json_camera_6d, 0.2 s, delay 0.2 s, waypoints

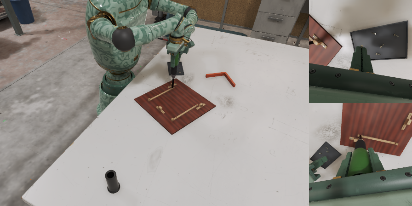R 104 -209 1134, -1 74 67, -45 60 -66, 36. L 138 -246 1343, -23 84 49, 37 -39 85, 2. Base. Camera 792, 0 -74 -68
{"right": {"position": [0.104, -0.209, 1.134], "rotation": [0.895, 0.306, -0.324, -0.445, 0.601, -0.663], "gripper": 0.036}, "left": {"position": [0.138, -0.246, 1.343], "rotation": [-0.902, -0.371, 0.221, 0.367, -0.388, 0.845], "gripper": 0.002}, "base": [0.000, 0.000, 0.000]}

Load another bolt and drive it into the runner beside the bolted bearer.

{"right": {"position": [0.104, -0.208, 1.136], "rotation": [0.895, 0.301, -0.328, -0.446, 0.606, -0.659], "gripper": 0.001}, "left": {"position": [0.138, -0.224, 1.321], "rotation": [-0.946, -0.272, -0.176, -0.056, -0.399, 0.915], "gripper": 0.000}, "base": [0.000, 0.000, 0.000]}
